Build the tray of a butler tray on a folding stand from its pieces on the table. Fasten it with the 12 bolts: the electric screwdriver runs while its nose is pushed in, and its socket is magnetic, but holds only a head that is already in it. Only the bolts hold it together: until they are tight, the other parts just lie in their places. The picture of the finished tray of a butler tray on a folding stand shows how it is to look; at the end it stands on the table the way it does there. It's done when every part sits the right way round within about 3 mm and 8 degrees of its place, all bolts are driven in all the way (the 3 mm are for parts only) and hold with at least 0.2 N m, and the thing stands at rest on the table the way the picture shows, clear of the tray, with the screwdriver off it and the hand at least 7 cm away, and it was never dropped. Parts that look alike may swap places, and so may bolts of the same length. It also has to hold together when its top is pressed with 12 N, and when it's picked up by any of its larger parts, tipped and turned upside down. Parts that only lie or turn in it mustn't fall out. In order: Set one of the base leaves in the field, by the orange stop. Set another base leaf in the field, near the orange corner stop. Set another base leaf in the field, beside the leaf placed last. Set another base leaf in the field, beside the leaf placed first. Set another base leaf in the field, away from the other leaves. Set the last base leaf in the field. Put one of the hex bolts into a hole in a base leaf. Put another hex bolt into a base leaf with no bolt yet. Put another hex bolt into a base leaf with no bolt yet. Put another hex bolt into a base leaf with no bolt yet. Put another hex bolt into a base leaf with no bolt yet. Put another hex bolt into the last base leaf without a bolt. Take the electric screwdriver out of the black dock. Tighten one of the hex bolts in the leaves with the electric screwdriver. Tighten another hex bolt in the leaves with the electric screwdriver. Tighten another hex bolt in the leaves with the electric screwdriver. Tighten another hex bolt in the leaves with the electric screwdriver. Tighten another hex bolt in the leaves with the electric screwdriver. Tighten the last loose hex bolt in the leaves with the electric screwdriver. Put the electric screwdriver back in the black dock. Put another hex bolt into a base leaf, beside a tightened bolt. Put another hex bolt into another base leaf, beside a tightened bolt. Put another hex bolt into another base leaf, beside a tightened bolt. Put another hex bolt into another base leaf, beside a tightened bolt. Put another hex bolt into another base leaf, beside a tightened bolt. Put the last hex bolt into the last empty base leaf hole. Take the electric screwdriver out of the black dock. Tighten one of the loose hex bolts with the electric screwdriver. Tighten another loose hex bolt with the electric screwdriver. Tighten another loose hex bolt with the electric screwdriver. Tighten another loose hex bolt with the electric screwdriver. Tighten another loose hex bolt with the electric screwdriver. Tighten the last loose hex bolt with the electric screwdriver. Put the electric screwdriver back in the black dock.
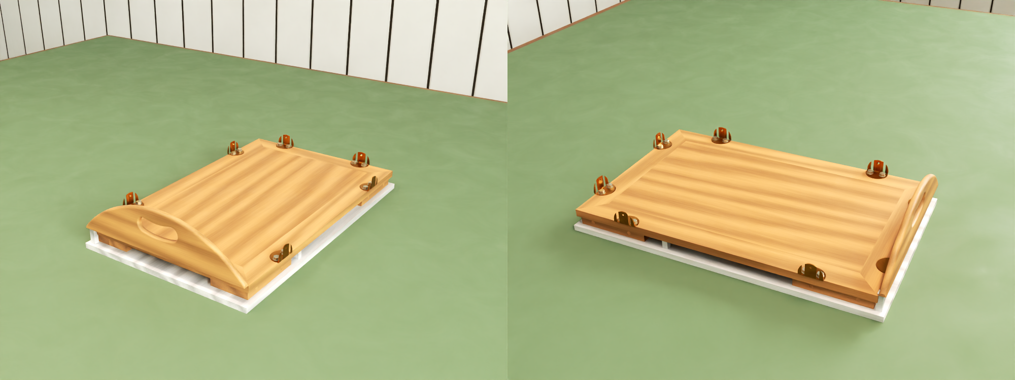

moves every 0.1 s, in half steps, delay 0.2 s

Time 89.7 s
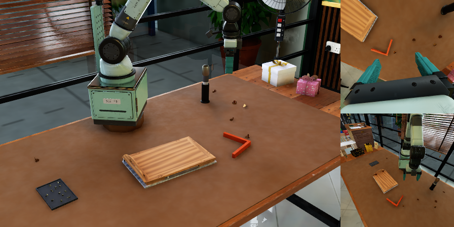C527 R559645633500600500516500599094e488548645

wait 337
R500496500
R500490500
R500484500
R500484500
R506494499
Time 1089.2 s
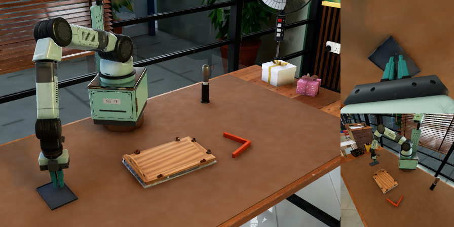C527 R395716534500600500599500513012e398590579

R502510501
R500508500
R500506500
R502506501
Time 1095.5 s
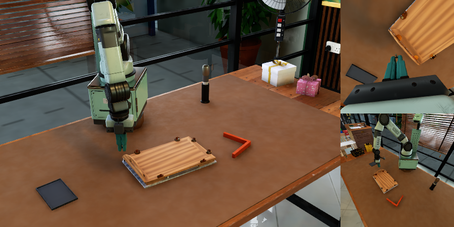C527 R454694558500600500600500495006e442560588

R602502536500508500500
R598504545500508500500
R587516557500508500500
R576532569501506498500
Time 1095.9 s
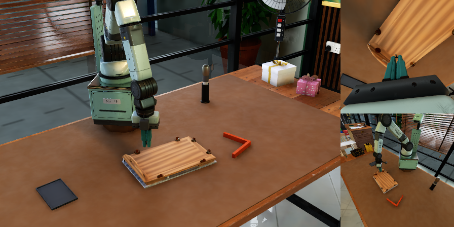C527 R477694564500600500599500489006e459560591

R557546572501504498500
R537552568
R520550551
R507544527
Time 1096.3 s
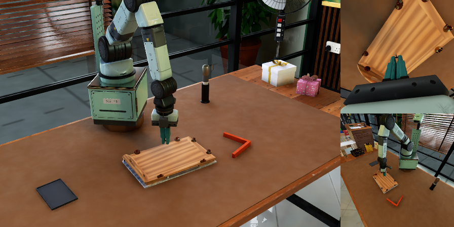C527 R493701579500600501599500484006e479565596

R503536510
R502528501
R501520498
R500514497
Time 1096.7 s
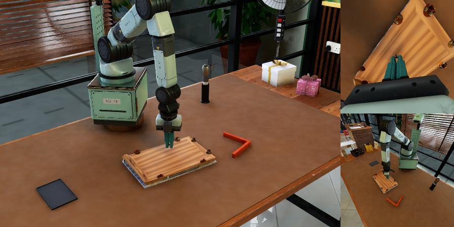C527 R495710585500600501599500484006e485571594

R500508497
R500506497
hold
R500504500
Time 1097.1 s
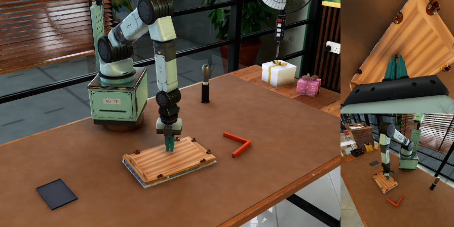C527 R495712584501600501599500484006e486573593

R500504500499502502500
hold
R500500500500500500500
R500500500
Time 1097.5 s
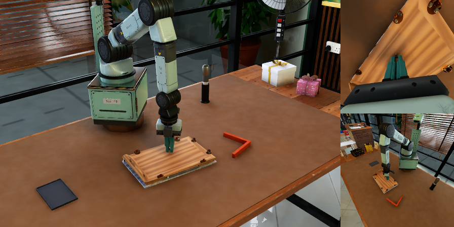C527 R495714584500600500599500484006e487574594

hold
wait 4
R500502500
R500504500
R500504500
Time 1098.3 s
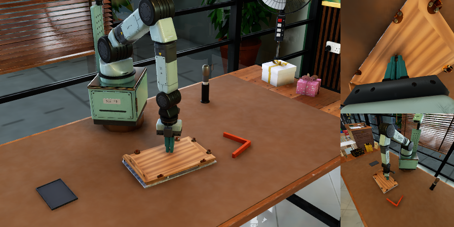C527 R495714584500600500599500484006e487574593

hold
R500504500
hold
hold
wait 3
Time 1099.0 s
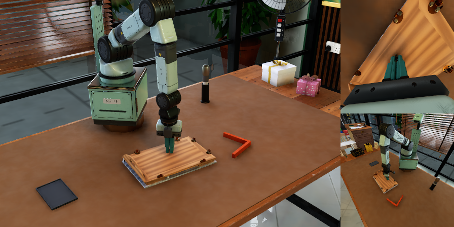C527 R495714584500600500599500484006e487575593

hold
hold
hold
hold
hold
R500502500500500500505
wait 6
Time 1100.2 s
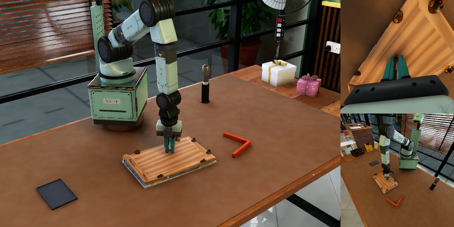C527 R495714584500600500599500484011e487575593

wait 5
R500498500
R500496500
R500492500
R502486501
R502482501497496500500
R500486500496488499500
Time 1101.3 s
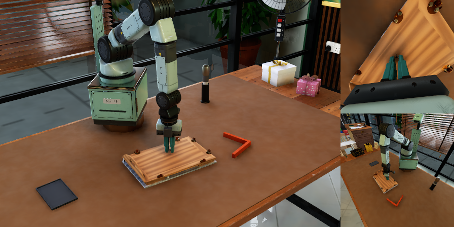C527 R495713584500600500599500484011e487574593

R500490500494480501500
R500490500492472501500
R502490501490466500500
R500492503488464499500
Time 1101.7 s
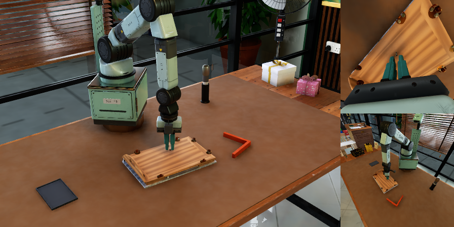C527 R496710584500600497600500494011e487571596

R500492503488462499500
R500494503488462499500
R500494503490462497500
R499494504488462496500
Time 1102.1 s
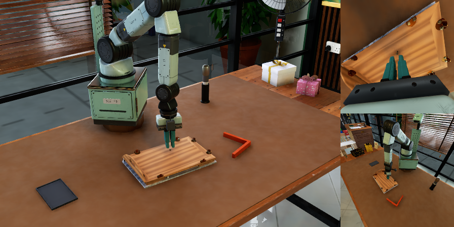C527 R496709585502599489598500521011e492570602

R500494503489464495500e513500517
R500496503491464496500
R499496502489462495500
R500498503490462493500
